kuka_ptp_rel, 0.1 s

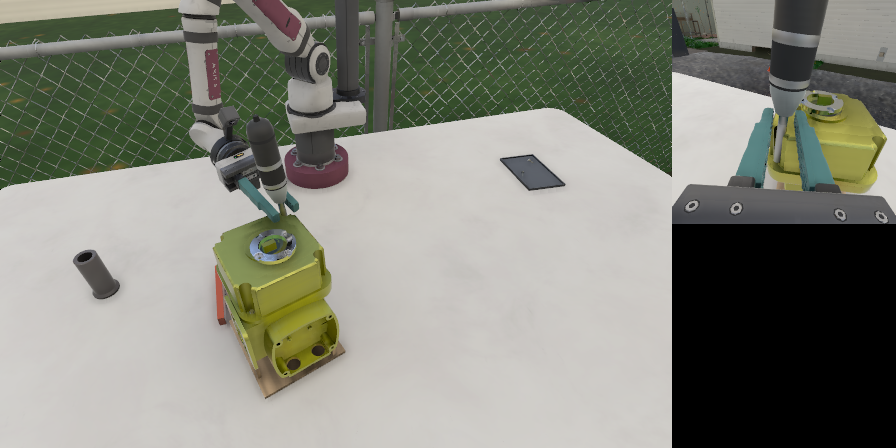R joints 49 37 131 75 94 -14, 407 -117 207, 89 43 -14, 43 -90 -5, 23. Camera 866 -125 561, -74 15 -65, 22 97 -4

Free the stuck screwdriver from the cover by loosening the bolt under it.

PTP_REL {A1 -1.24, A2 -0.74, A3 2.98, A4 5.10, A5 0.42, A6 -2.57}
